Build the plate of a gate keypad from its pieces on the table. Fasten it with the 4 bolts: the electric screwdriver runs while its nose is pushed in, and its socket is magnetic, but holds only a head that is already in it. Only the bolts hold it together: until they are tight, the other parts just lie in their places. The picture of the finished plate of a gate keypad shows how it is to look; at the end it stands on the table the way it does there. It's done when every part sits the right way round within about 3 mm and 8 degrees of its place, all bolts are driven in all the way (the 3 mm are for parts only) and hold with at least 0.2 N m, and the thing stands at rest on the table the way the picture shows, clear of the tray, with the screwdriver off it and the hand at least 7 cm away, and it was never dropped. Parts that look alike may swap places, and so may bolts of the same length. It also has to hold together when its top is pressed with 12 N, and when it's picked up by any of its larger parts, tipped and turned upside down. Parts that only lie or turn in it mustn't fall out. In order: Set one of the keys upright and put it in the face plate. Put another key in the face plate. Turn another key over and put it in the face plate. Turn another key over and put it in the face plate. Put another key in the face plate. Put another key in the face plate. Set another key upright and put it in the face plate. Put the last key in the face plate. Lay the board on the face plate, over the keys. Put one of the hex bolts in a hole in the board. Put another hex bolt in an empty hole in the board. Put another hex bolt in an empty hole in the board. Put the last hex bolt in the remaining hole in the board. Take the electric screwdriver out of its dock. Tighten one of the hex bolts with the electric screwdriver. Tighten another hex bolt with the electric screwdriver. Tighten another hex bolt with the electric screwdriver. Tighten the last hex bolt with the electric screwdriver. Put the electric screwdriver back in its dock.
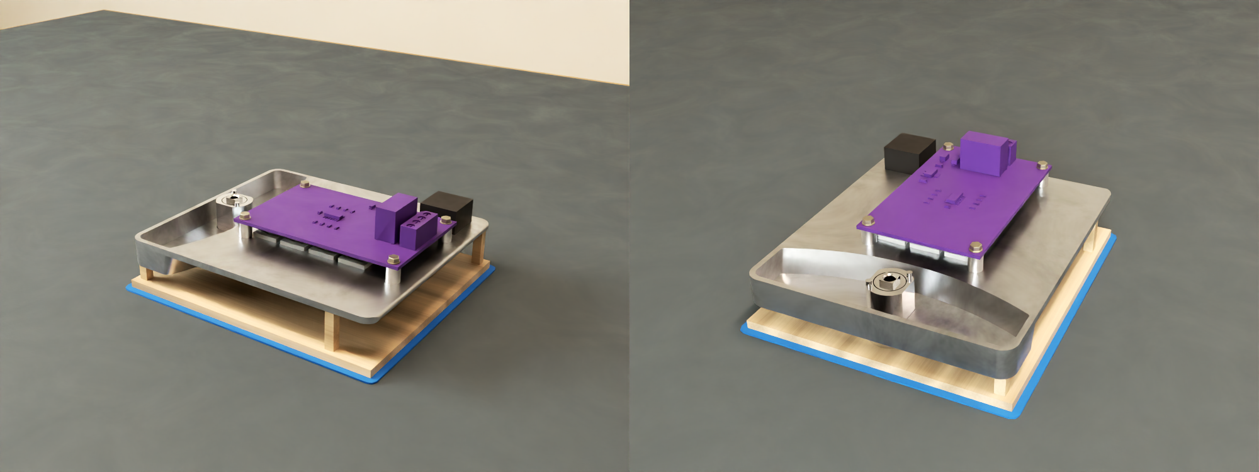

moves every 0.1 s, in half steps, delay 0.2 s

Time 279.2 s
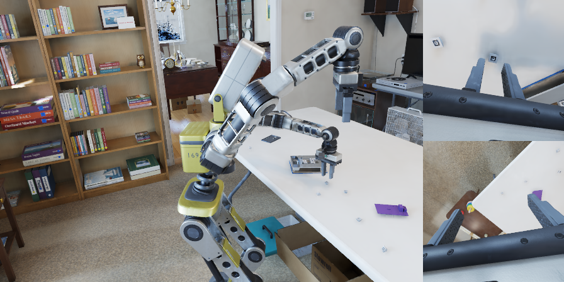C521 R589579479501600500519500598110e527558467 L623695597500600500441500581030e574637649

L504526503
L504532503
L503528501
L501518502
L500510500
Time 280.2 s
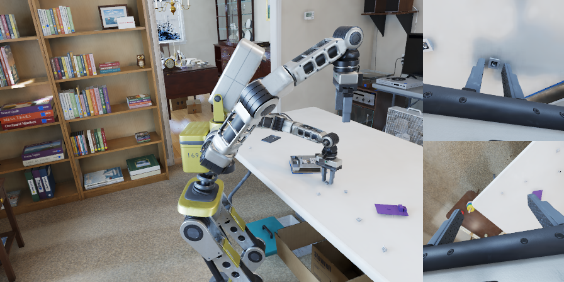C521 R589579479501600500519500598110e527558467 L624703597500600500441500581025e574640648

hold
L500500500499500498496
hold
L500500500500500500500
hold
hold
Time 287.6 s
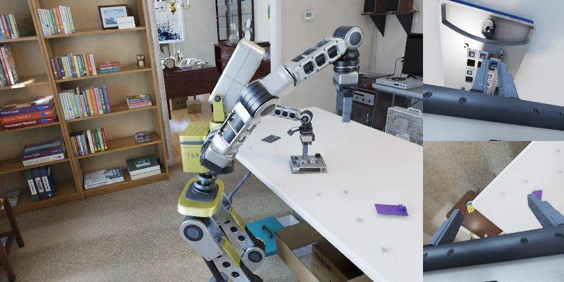C521 R589579479501600500519500598110e527558467 L611691651500600499511501599017e545624677

L500520500
L500518500
L500512500
L500506500
hold
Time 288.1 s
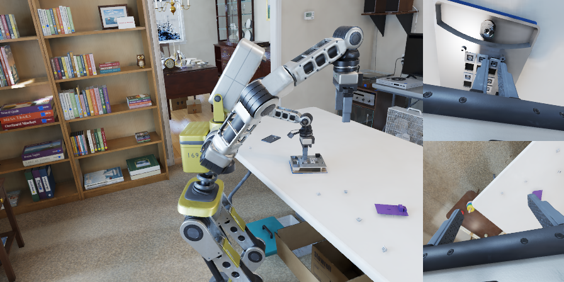C521 R589579479501600500519500598110e527558467 L611695651500600499511501599017e546625677

hold
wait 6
L500500500500500500515
L500500500500500500504
hold
hold
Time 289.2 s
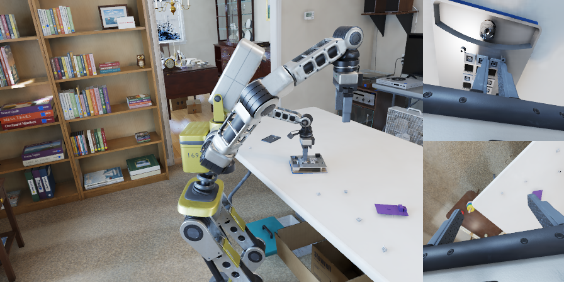C521 R589579479501600500519500598110e527558467 L611696651500600499511501599018e546625677

hold
hold
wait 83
L500498500
L500490500
L499478498
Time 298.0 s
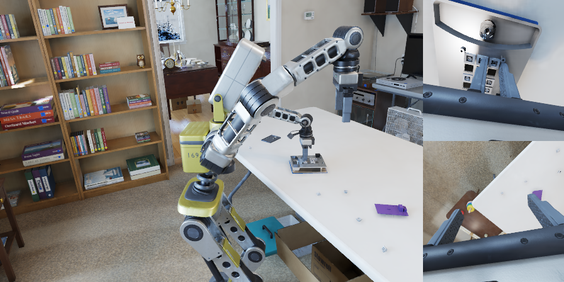C521 R589579479501600500519500598110e527558467 L611696651500600499511501599021e546625677

L499466494498496501500
L498460483496490500500
L498462465489478501500
L496474446483464502509
L496492421475452504500
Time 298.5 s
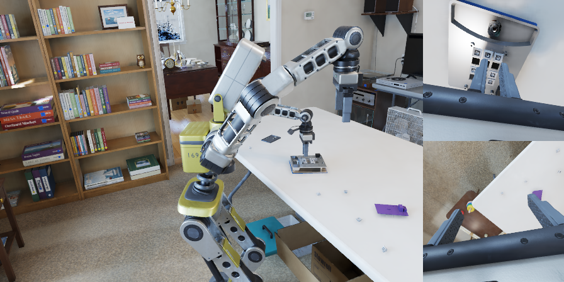C521 R589579479501600500519500598110e527558467 L611688648500600497505503600021e545623677

L495504404470442508500
L494508398469436513500
L494506398468436516500
L496504397467436519500
L496502397467438523500
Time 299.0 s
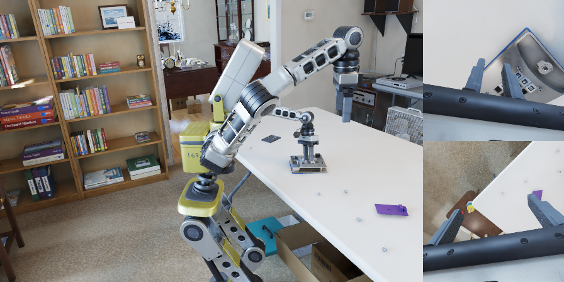C521 R589579479501600500519500598110e527558467 L609687625501596472455525586030e547625676

L496504397467440528500e519514488
L495506400466442530500
L496504399465444533500
L496504402467446537500
L496508406470452538500
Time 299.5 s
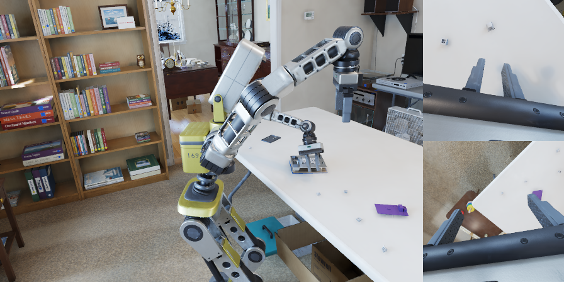C521 R589579479501600500519500598110e527559467 L608688596502583444411527537030e552630673

L495514418472462534500
L496522439479472526500
L497524463487482515500
L500520482495492507500
L500516496
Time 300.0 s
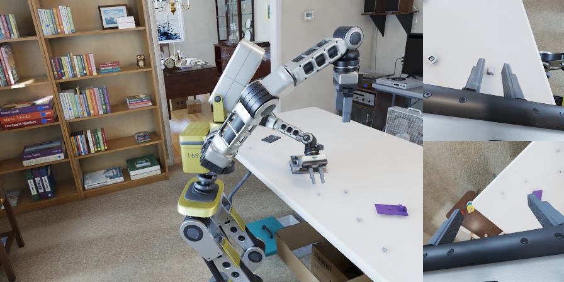C521 R589579479501600500519500598110e527558467 L607692575503568427400502498030e557638667

hold
hold
hold
hold
hold
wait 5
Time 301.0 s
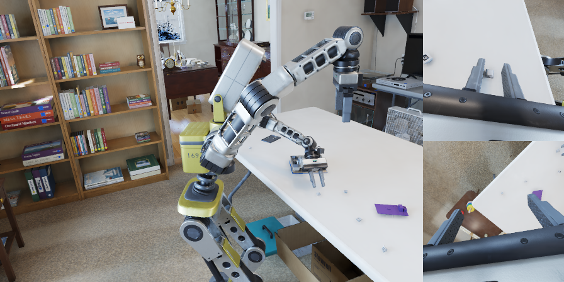C521 R589579479501600500519500598110e527558467 L607694573503567426400500496030e557640666

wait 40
L500504500500498500500
L500516500500496500500
L501526502500494500500
L503530501500494500500
L501528502500496500500
L500520500
L499512498
